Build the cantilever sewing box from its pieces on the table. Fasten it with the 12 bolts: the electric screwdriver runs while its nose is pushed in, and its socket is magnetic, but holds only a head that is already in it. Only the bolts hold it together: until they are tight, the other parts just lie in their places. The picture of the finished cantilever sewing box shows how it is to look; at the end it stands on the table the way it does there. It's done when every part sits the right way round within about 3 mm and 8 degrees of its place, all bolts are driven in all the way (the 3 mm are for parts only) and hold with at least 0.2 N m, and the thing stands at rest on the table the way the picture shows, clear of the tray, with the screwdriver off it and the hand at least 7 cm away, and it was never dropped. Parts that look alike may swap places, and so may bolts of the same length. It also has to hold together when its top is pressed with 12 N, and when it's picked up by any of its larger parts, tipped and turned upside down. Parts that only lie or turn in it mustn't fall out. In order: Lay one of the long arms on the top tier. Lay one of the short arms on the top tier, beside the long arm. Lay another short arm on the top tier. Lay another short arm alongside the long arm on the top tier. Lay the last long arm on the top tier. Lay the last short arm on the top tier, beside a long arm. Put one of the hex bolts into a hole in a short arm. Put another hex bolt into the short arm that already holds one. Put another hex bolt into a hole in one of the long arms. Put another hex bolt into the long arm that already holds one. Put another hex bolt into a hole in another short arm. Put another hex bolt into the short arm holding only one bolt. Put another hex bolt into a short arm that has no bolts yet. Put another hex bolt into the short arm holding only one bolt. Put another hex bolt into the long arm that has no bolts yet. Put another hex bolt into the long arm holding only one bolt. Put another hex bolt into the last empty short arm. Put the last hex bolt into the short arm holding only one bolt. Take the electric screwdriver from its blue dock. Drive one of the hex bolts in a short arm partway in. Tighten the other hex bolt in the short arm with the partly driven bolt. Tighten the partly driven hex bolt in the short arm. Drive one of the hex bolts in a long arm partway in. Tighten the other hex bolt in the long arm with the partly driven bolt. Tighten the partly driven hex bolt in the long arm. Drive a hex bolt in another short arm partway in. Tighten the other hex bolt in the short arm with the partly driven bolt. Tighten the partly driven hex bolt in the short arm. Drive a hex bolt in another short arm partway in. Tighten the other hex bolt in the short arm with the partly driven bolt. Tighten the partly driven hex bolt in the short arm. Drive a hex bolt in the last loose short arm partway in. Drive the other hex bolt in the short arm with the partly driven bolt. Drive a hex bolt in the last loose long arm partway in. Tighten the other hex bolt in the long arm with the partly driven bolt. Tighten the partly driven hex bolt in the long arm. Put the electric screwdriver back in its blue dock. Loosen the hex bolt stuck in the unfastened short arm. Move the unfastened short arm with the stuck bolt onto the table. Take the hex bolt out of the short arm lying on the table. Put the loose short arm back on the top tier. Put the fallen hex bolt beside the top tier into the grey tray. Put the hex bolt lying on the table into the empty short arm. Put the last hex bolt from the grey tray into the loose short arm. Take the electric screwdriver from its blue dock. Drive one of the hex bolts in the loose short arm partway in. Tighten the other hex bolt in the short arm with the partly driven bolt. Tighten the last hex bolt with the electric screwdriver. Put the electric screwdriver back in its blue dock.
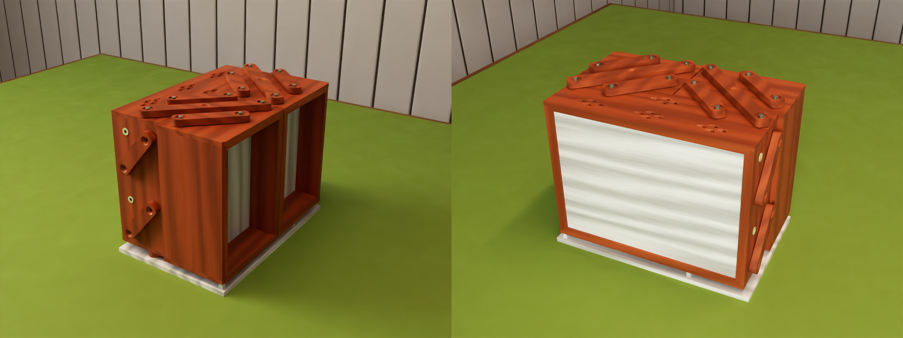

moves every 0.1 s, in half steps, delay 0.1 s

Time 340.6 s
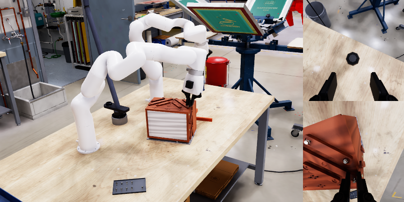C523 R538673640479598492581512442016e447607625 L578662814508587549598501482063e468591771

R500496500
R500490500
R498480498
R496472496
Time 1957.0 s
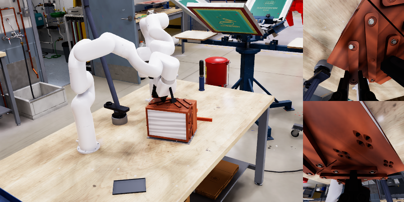C523 R502672659480587545409500460000e412588631 L492670672475597495523500403017e489588779

hold
hold
hold
hold
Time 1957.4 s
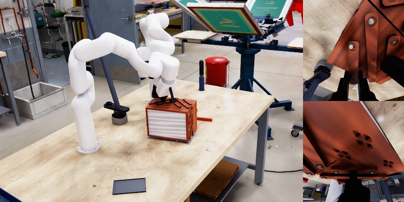C523 R502672659480587545409500459000e412588631 L492670672474596494523501403017e489588779

hold
hold
hold
hold
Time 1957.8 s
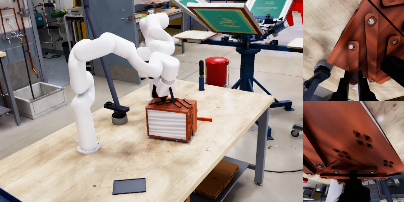C523 R502672659480587545409500459000e412588631 L492670672474597495523500403017e489588779

hold
hold
hold
hold
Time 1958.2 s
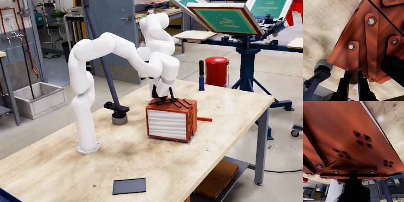C523 R502672659480587545409501459000e412588631 L492670672474596494523500403017e489588779

hold
hold
hold
hold
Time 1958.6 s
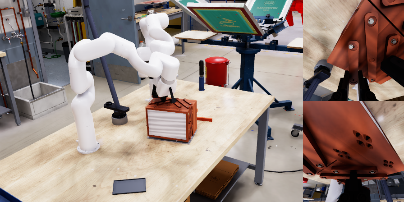C523 R502672659480587545409500459000e412588631 L492670672474596494523500403017e489588779

hold
hold
hold
hold
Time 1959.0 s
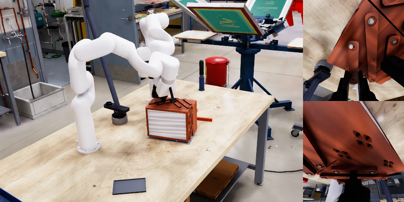C523 R502672659480587545409500459000e412588631 L492670672475597495523500403017e489588779

hold
hold
hold
hold
hold
